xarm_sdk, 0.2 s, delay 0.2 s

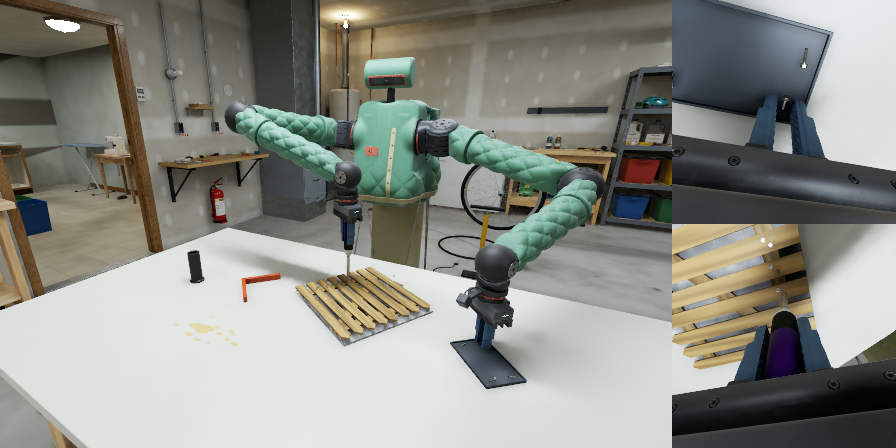R 650 92 168, -1 1 -100, -56 -83 0, 30. L 768 529 18, 0 0 -100, -77 -64 0, 17. Base. Camera 1536 539 539, -83 -46 -31, -48 88 0
right.set_servo_cartesian([649.7, 92.0, 167.5, 180.0, 0.9, -34.1])
right.set_gripper_position(229)
left.set_servo_cartesian([767.6, 528.7, 18.0, 179.8, 0.1, -50.1])
left.set_gripper_position(128)
base.move(0.0, 0.0, 0.0)

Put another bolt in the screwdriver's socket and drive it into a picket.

right.set_servo_cartesian([650.1, 92.3, 163.9, 180.1, 1.0, -34.1])
right.set_gripper_position(150)
left.set_servo_cartesian([764.5, 531.9, 16.2, 179.7, 0.1, -50.1])
left.set_gripper_position(75)
